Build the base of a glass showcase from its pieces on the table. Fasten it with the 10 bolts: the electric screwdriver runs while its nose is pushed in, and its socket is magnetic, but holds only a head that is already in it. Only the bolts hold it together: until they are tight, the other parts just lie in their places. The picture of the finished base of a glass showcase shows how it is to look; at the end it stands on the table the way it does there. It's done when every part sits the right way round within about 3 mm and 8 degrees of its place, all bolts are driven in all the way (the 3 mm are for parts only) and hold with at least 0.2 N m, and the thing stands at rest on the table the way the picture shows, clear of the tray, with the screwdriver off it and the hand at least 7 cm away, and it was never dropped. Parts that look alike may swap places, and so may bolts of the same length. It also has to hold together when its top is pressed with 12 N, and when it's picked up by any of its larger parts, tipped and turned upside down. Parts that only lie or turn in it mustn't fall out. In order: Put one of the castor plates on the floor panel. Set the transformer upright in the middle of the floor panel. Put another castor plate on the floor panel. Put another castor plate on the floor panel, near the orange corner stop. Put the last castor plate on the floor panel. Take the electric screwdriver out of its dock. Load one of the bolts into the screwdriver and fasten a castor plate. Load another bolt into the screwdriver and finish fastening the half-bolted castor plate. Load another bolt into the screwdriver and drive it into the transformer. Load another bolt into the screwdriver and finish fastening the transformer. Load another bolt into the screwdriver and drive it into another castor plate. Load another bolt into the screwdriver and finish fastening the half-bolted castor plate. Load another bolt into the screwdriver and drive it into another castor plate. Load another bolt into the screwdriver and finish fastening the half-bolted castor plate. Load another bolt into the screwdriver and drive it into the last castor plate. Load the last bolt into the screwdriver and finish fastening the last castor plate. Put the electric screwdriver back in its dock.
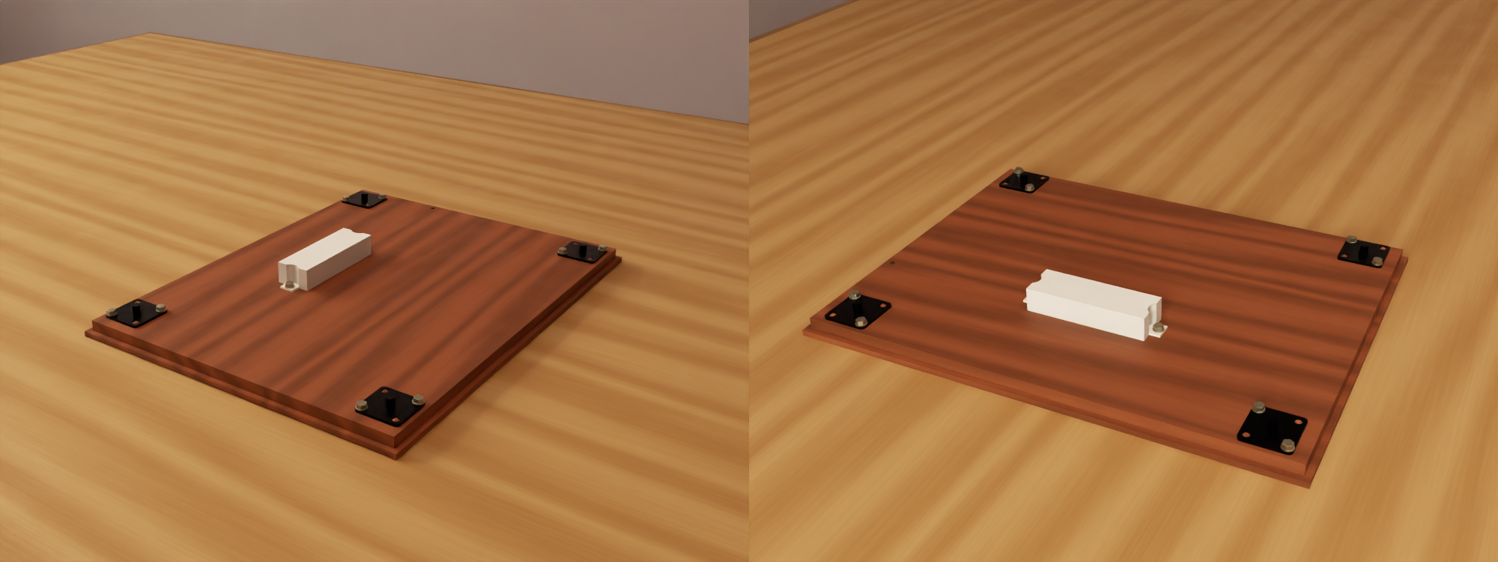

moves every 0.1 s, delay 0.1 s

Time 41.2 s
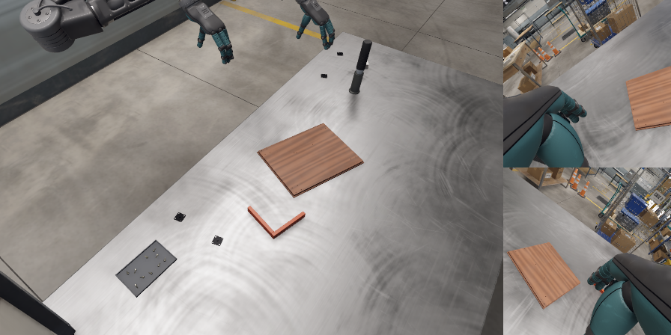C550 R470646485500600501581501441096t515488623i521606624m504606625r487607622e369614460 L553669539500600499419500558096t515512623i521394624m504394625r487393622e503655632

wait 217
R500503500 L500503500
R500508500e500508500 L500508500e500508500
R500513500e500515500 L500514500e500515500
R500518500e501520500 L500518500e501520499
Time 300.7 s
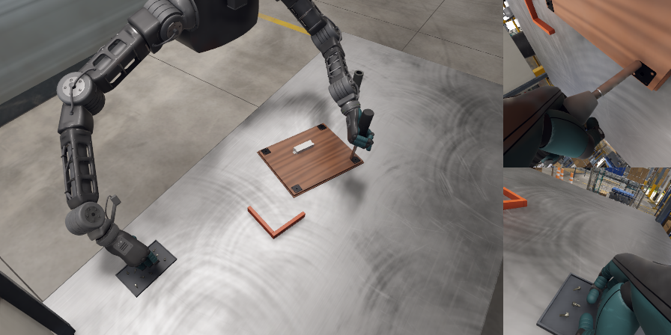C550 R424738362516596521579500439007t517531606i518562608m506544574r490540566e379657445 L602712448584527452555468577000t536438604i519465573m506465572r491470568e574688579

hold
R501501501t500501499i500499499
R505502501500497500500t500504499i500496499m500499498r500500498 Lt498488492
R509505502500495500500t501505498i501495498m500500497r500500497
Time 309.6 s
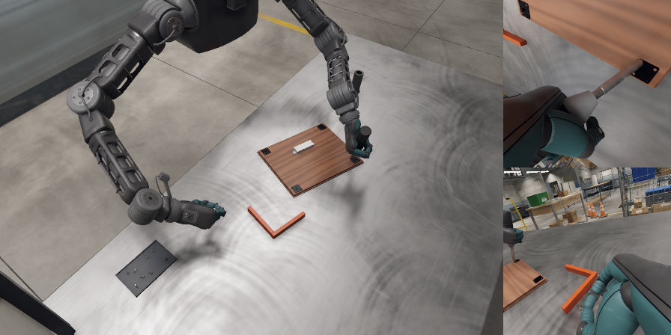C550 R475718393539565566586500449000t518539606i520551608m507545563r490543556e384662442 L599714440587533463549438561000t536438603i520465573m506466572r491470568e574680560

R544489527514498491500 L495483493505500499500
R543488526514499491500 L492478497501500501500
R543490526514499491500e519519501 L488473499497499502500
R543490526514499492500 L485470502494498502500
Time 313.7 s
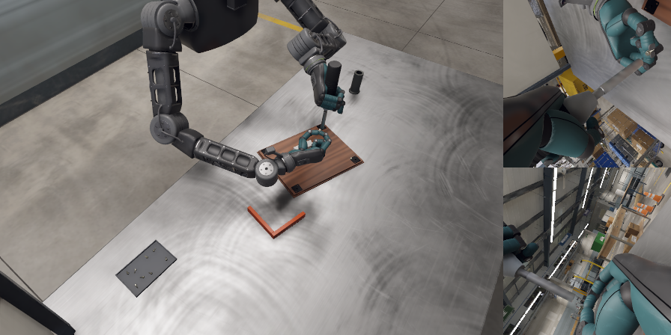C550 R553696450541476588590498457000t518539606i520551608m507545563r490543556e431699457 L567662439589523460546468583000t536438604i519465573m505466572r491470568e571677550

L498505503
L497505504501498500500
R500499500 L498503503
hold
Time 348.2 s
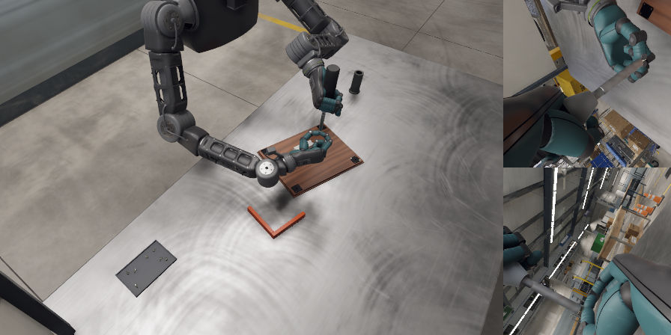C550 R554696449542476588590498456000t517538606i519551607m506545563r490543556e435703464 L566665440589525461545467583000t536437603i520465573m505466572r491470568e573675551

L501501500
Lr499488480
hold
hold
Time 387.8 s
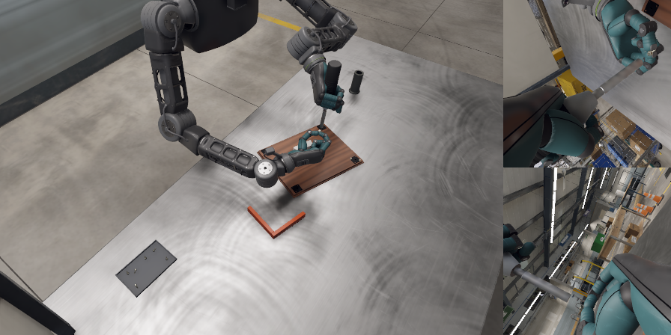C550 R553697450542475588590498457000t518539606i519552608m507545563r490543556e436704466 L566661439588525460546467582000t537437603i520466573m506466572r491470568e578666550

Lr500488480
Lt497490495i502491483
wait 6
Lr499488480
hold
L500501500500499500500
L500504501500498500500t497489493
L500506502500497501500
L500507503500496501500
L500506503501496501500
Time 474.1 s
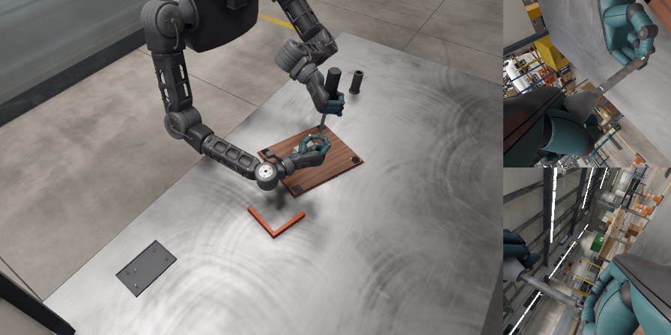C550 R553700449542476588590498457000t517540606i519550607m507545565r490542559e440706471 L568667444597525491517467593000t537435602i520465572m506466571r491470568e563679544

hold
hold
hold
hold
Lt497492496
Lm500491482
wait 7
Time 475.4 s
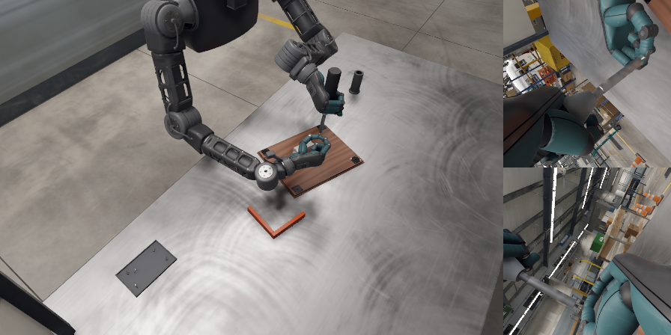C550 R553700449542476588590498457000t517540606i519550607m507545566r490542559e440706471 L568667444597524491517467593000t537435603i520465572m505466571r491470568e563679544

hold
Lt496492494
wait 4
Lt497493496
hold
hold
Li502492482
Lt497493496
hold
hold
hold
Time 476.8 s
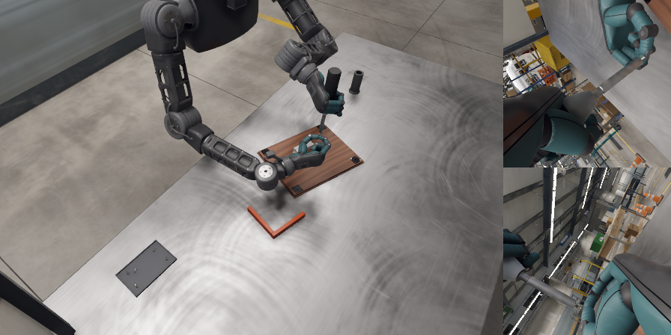C550 R553700449542476588590498457000t517540606i519550607m507545566r490542559e440706471 L568667444597524491517467593000t537434601i520465572m505466571r491470568e563679544

R500500499
R499501497 L500499500t497493496
R498503493 L499498501500501501500m501491482
R495505487 L497499501500502501500
R491506483i500498499 L495501502500502501500
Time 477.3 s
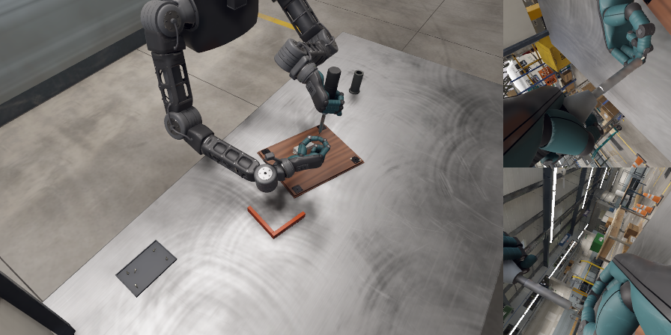C550 R553701447542476588590498457000t517540606i519550607m507545566r490542559e440705470 L568666445596525490518467593000t537434602i520465572m505466571r491470568e563679544

R483506479497500501500 L493504502500503501500
R476504476495501503500 L491505502500504501500t497494496r500488481
R468503474493503504500t500501499i500500499m499500502r500499502e473495486 L489506502500505501500
R463503473491504505500t500499500i499503500m499499505r500499505 L487507503500505501500
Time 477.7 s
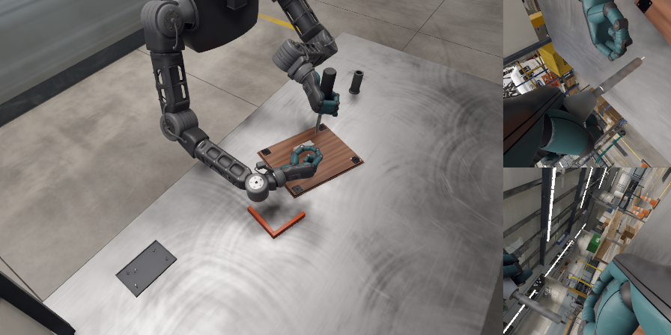C550 R545703438543481588590498456000t517540606i519551607m507545566r490542559e437704466 L565668445596525486522467592000t537435601i520465572m506466571r491470568e563680546

R459502472489504506500t500497501i499506501m500501504r500499506 L485508504500506501500e503504508
R458501472488504507500t500496501i499506501m500499506r500499505 L484509504500507501500
R457503473488504507500m500499504 L483510504500508501500
R455504474488504507500t500498500i500502500m500499503 L482512505500509501500r499488481
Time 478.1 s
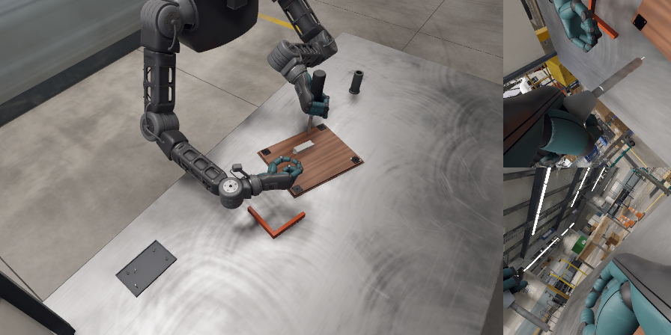C550 R528705426550500587587499450000t517537607i518557608m506544573r490540565e422701461 L558672447594525477531468589000t537434601i520465572m506466571r491470568e564682549

R454503473488504507500 L482513505500509501500
R455502472488504508500t500498500i500502500 L482514504500508501500
R456502472488504508500 L483514503500508501500
R455502472489504508500t500498500e469483494 L483514504501509501500
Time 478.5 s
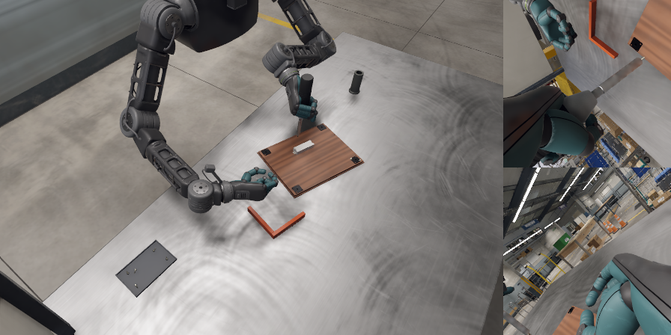C550 R509707414554521582583499445001t517535607i519559608m506543574r490540566e408695458 L550678448590525465542468585000t537434601i520465572m506466571r491470568e564686554

R456505473489504508500 L483513505501509500500
R457507472489504508500t500498500i499502500 L483514506500509500500
R457509472489504508500 L483514505500508501500t498494497
R457510473489504508500 L483514505500508501500
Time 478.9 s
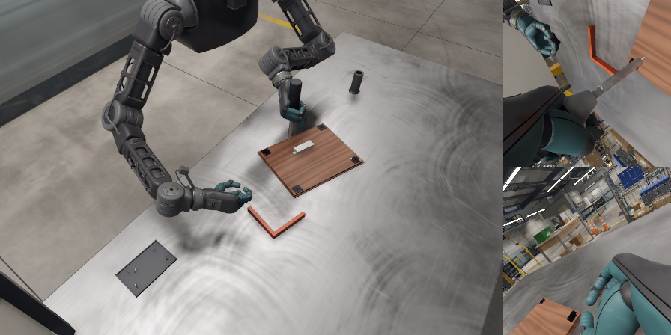C550 R490710402555540573580499440003t517533606i518560608m506543574r490540566e396689456 L543684450585524453553468579000t537434601i520465572m506466571r491470568e565689559

R457510474489504509500i500501500e480483498 L482514504500509501500
R458508474489504509500t500499500i500501500 L481515505501509501500
R457510473490504509500 L482516505501508501500
R456512472490505509500i500501500 L482516505501508501500
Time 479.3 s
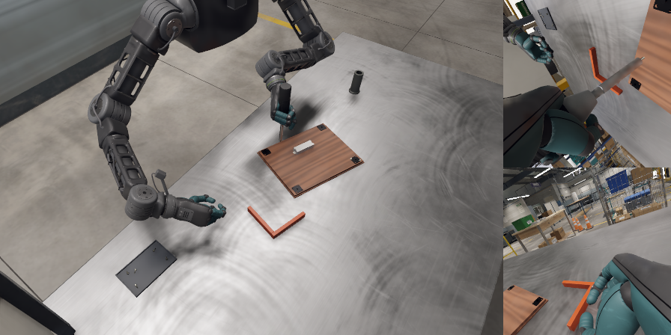C550 R471715391554557562576499435005t517532606i518562608m506543574r490540566e388682455 L535691452579525443562467572000t537435602i520465572m506466571r491470568e565691563

R456513473490505510500 L483515504500508501500i501492483
R458512474490504510500 L485514504500507501500
R460512474490504510500e492487496 L488512504501506501500t497493496
R460513473490504510500 L489511503501506500500
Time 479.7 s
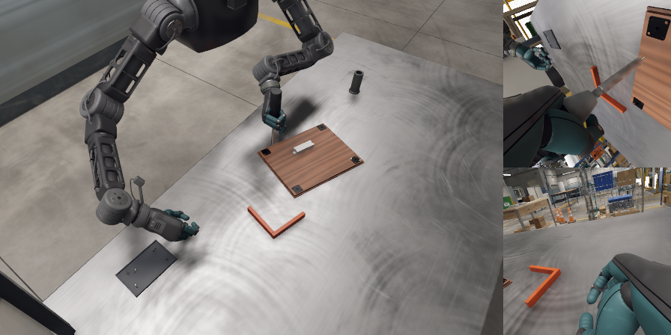C550 R453721379548572549572499430006t517532606i518563608m506543574r490540566e384678455 L528697453572525435569468565000t537435602i519465572m506466571r491470568e564692567

R460514473491504510500 L491511502501505500500m500491482
R461514474491504510500 L493511502500504501500r498488481
R461514476491504511500 L495510502500503501500
R461514477491505511500 L496509502501502501500
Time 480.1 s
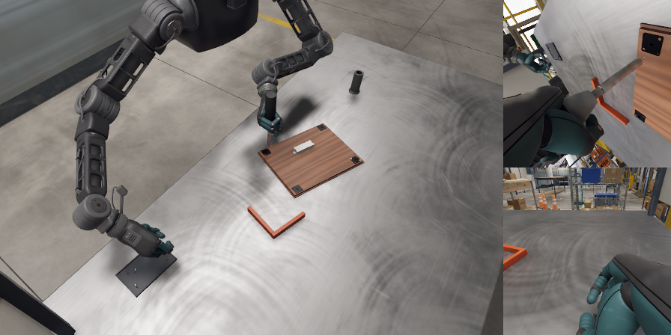C550 R436727367540585536567500426006t517532606i518563608m506543574r490540566e382674453 L524702454568524430573468560000t537435602i519465572m505466571r491470567e564693570

R460514476491505511500 L497507501i502492483r499488481
R460515475491504510500e501493492 L498505500501501500500
R464514477493503509500 L499504499
R469511481494503508500 L500503499
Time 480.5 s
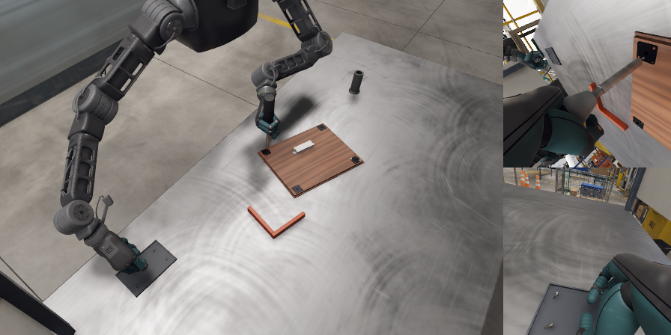C550 R418734357528593523563500422006t517532606i518563608m506543574r490540566e382671450 L522705454566524429574467558000t537435602i519465572m505466571r491470567e564694571

R478509487495503507500 L500502499t497494497
R485507492497502505500 L499501500
R492503496
L500500500r500488481
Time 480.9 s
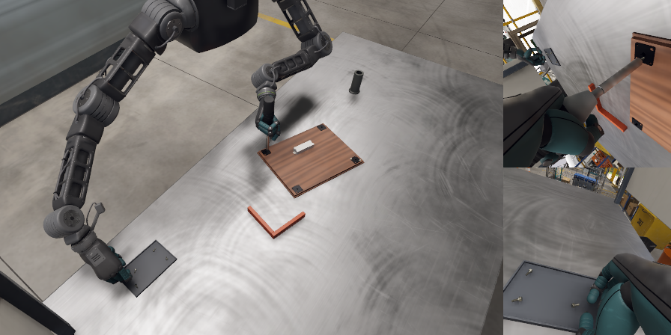C550 R409737351521596517560501420006t517532606i518563608m506543574r490540566e384670448 L522706454566524429574467558000t537435602i519465572m505466571r491470567e564694571

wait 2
Lm501491482
hold
Lt496493496
hold
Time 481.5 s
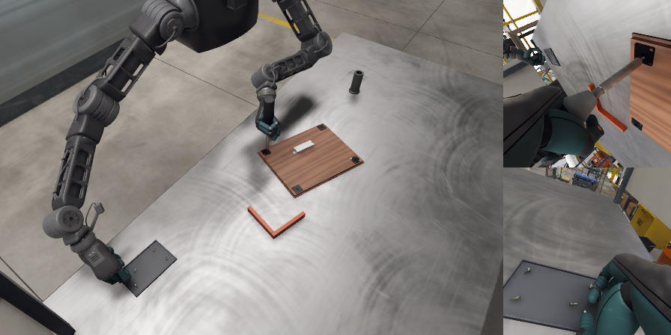C550 R409737351521596517560501420006t517532606i518563608m506543574r490540566e384670448 L522707454566524429574467558000t537435602i520465572m506466571r491470568e564694571

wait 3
Lr499488481
hold
L501499499t497493495
L504500497
L506500496
L507501496
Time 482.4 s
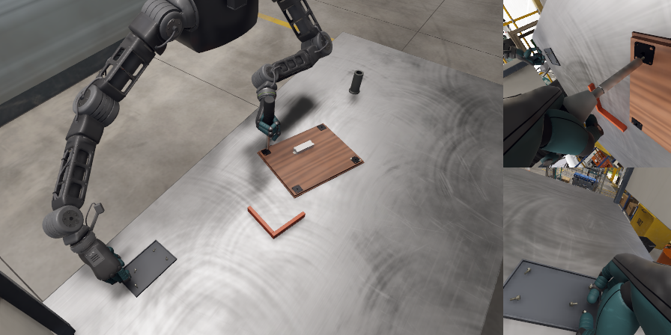C550 R409737351521596517560501420006t517532606i518563608m506543574r490540566e384670448 L523707454566524429574467558000t536434601i519465572m506466571r491470568e564694571

L506501498
L503502499
L501502500
Lt498494497
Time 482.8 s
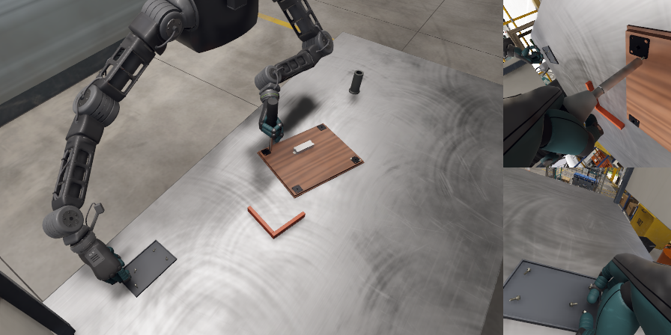C550 R409737351521596517560501420006t517532606i518563608m506543574r490540566e384670448 L525707453566524429574467558000t536434601i519465572m506466571r491470568e565694571

L500501500
L500502500
L499502500
hold
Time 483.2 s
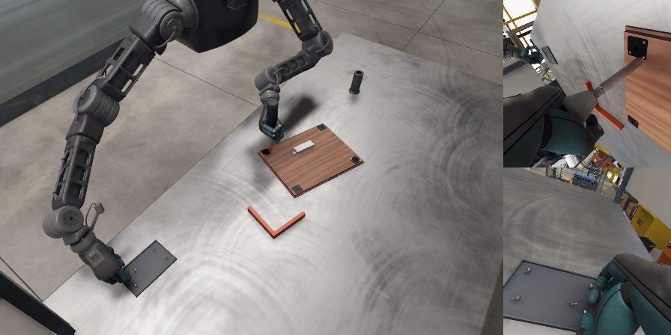C550 R409737351521596517560501420006t517532606i518563608m506543574r490540566e384670448 L525708453566524429574467558000t537435602i520465572m506466571r491470568e565694571

hold
L500502501500500501500
Le502499500
hold
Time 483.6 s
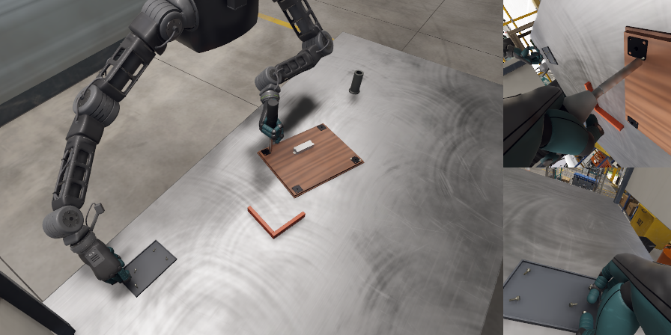C550 R409737351521596517560501420006t517532606i518563608m506543574r490540566e384670448 L525708453566525429575467558000t537435602i520465572m506466571r491470567e565694571

R500500500
hold
hold
Lt497494496
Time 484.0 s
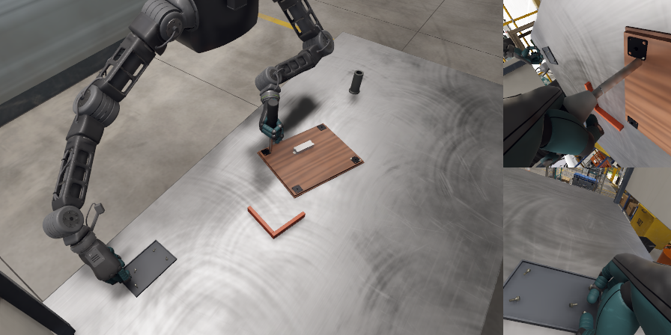C550 R409737351521596517560501420006t517532606i518563608m506543574r490540566e384670448 L525708453566525429575467558000t537435602i520465572m506466571r491470567e565693571

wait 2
Lt497494497
hold
L499500500
L499497500
L499497500
hold
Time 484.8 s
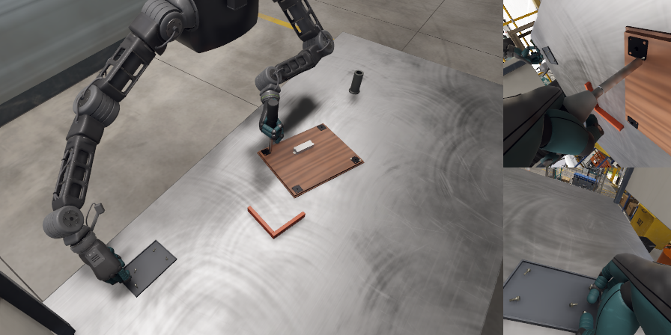C550 R409737351521596517560501420006t517532606i518563608m506543574r490540566e384670448 L525708453566525429575467558000t537435602i520465572m506466571r491470568e565693571

hold
L500500499
L500502499
hold
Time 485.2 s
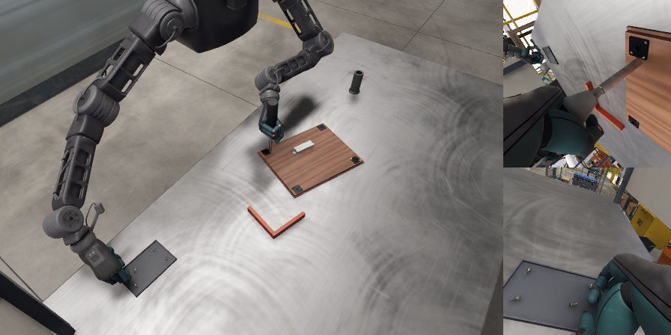C550 R409737351521596517560501420006t517532606i518563608m506543574r490540566e384670448 L525708453566525429575467558000t537435602i520465572m506466571r491470568e565693571

hold
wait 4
Lm500491482
L500500500
L500502500
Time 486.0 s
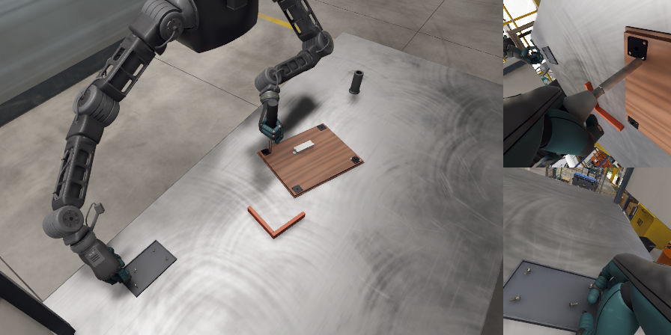C550 R409737351521596517560501420006t517532606i518563608m506543574r490540566e384670448 L525709452566525429574467558000t537435602i520465572m505466571r491470568e565693571

L500505500
L500507500
L500508500
L500508500
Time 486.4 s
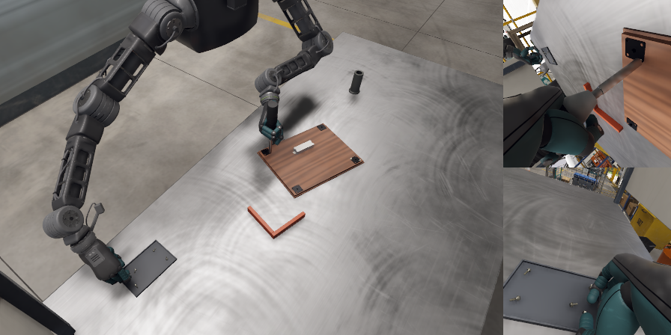C550 R409737351521596517560501420006t517532606i518563608m506543574r490540566e384670448 L525710452566525429575468558000t537435602i519465572m505466571r491470568e565694571

hold
hold
hold
hold
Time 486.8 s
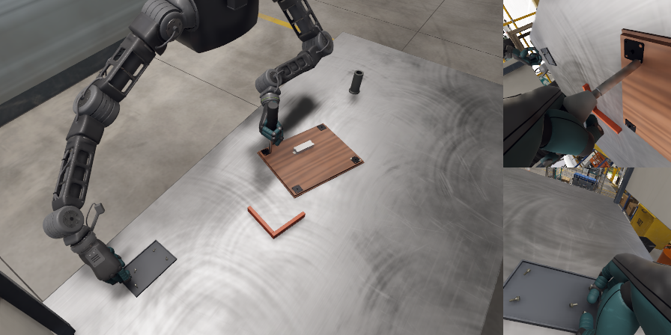C550 R409737351521596517560501420006t517532606i518563608m506543574r490540566e384670448 L525711452566526429575467558000t537435602i519465572m505466571r491470568e565694571

Lm501491482
hold
hold
Le490509508
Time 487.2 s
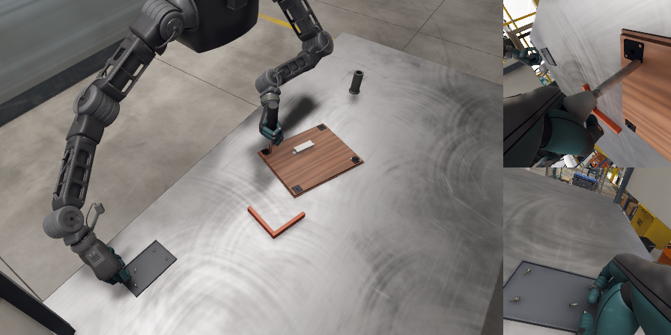C550 R409737351521596517560501420006t517532606i518563608m506543574r490540566e384670448 L525711452566526429575467558000t537435602i519465572m505466571r491470568e565694571

L499505501
L499506501
hold
Li503492483
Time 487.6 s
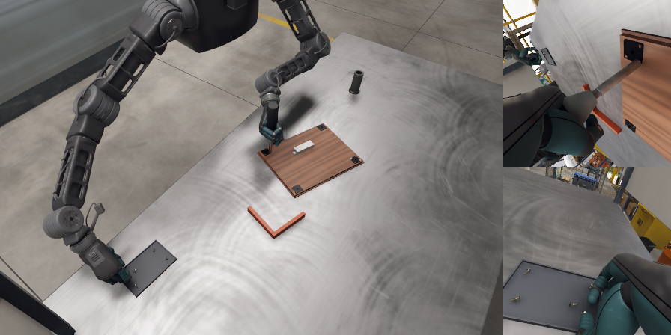C550 R409737351521596517560501420006t517532606i518563608m506543574r490540566e384670448 L525711452566526429575467558000t537435602i519465572m505466571r491470568e563695573

hold
hold
hold
L499506501
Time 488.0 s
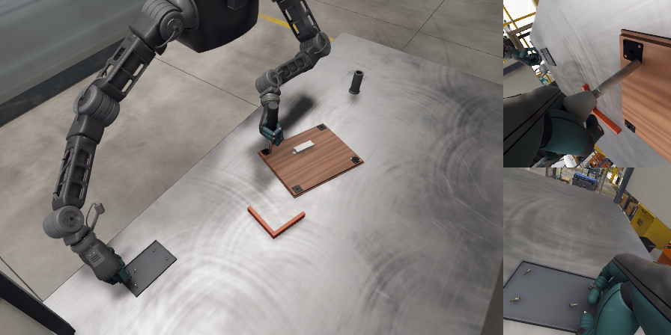C550 R409737351521596517560501420006t517532606i518563608m506543574r490540566e384670448 L525711452566526429575467558000t537435602i520465572m505466571r491470567e563696573

Li502492483
hold
hold
hold
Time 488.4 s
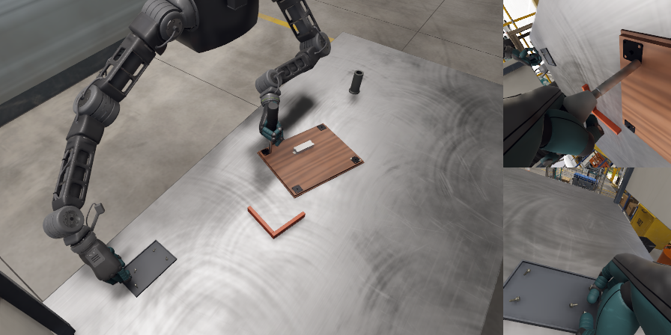C550 R409737351521596517560501420006t517532606i518563608m506543574r490540566e384670448 L525711452566526429575467557000t537435602i520465572m505466571r491470567e563696573

hold
hold
hold
hold
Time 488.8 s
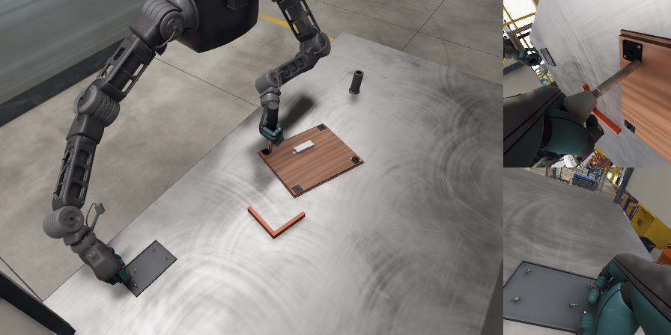C550 R409737351521596517560501420006t517532606i518563608m506543574r490540566e384670448 L525711452566526429575467557000t537435602i520465572m505466571r491470567e563696573

L499506501
hold
hold
hold
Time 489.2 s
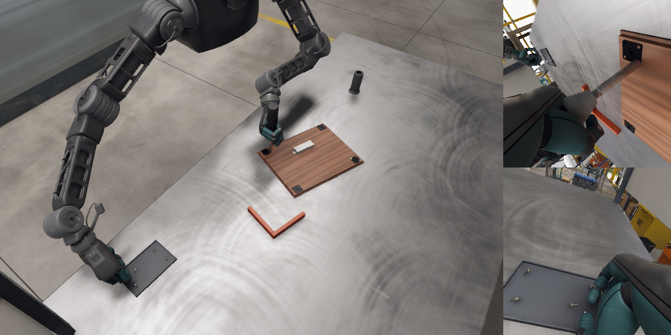C550 R409737351521596516560501420006t517532606i518563608m506543574r490540566e384670448 L525712452566526429575467557000t537435602i520465572m505466571r491470567e563696573

hold
hold
hold
L499505501
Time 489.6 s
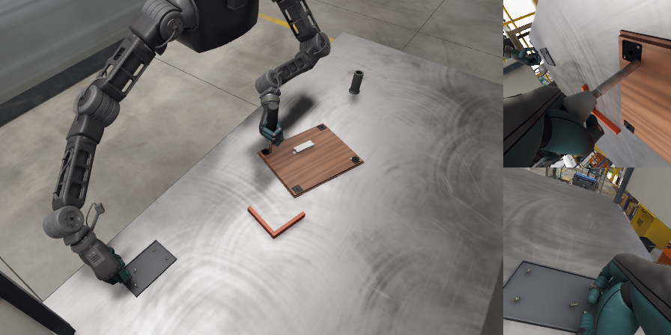C550 R409737351521596517560501420006t517532606i518563608m506543574r490540566e384670448 L525712452566526430575467558000t537435602i520465572m505466571r491470567e562696573

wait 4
Lt496494496
hold
L499506501
R501501500
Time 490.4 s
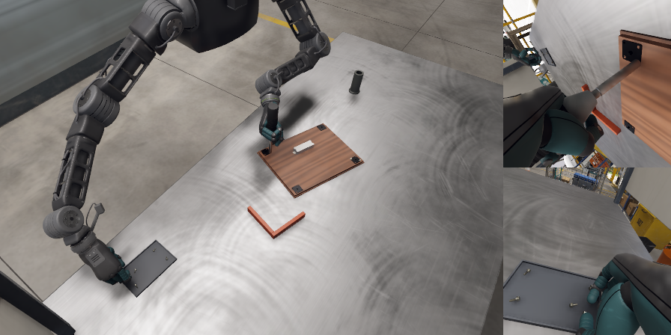C550 R409737351521596517560501420006t517532606i518563608m506543574r490540566e384670448 L525712452566526429575467558000t536435601i520465572m505466571r491470568e563696573

R507502499
R512504498499500500500
R514506498499499500500
R511509499
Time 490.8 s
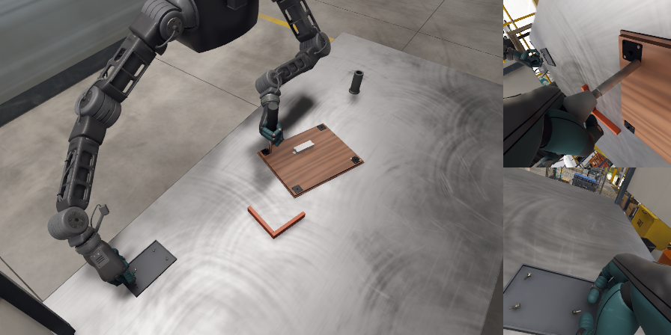C550 R413738350521596516560500420006t517532606i518563608m506543574r490540566e385670447 L525712452566526429575467557000t536435601i520465572m505466571r491470568e563696573

R508509499 Lt497494497i501492483
R505507500
R505503500
R505502500
